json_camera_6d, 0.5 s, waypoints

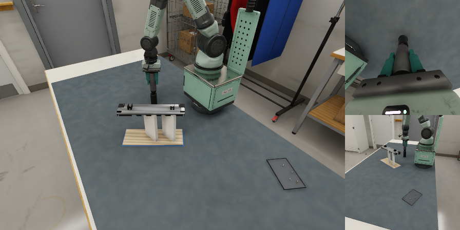R -113 -191 1074, 0 77 64, -100 0 0, 37. Camera 1482, 0 -76 -65
{"arm": {"position": [-0.113, -0.191, 1.074], "rotation": [0.002, 0.642, -0.767, -1.000, 0.003, 0.000], "gripper": 0.037}}

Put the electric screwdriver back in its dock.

{"arm": {"position": [-0.114, -0.185, 1.079], "rotation": [0.002, 0.643, -0.766, -1.000, 0.003, -0.001], "gripper": 0.001}}
